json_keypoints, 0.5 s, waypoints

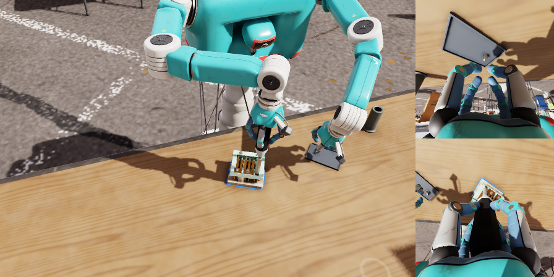R 539 -162 208, 1 0 -100, -63 -77 -1, 27, tips 0 -20 123, 21 0 123, 0 20 122, -19 0 123. L 495 85 64, -40 8 -91, 49 -82 -29, 19, tips 0 16 123, 16 0 123, 0 -16 123, -17 0 123. Base. Camera 1136 -525 922, -65 22 -72, 31 95 1
{"right": {"points": [537.4, -162.0, 328.4, 554.0, -143.7, 208.6, 524.2, -180.1, 208.2], "thumb": [0.0, -20.1, 122.7], "index": [21.1, 0.0, 122.9], "middle": [0.0, 20.3, 122.2], "ring": [-19.1, 0.0, 122.5]}, "left": {"points": [543.7, 75.3, 173.5, 505.0, 69.5, 58.5, 485.9, 101.2, 69.8], "thumb": [0.0, 15.9, 123.2], "index": [16.0, 0.0, 123.1], "middle": [0.0, -16.2, 123.0], "ring": [-16.7, 0.0, 122.8]}, "base": [0.0, 0.0, 0.000]}

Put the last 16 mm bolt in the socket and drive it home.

{"right": {"points": [537.3, -161.9, 331.8, 549.3, -149.1, 212.0, 528.8, -174.1, 211.7], "thumb": [1.0, 2.9, 109.6], "index": [-13.9, 2.0, 98.9], "middle": [5.0, -11.8, 102.0], "ring": [11.9, 2.0, 101.6]}, "left": {"points": [543.1, 75.6, 173.6, 504.6, 69.5, 58.5, 485.3, 101.7, 69.9], "thumb": [0.0, 16.5, 123.0], "index": [16.8, 0.0, 123.1], "middle": [0.0, -16.1, 123.0], "ring": [-16.8, 0.0, 122.8]}}
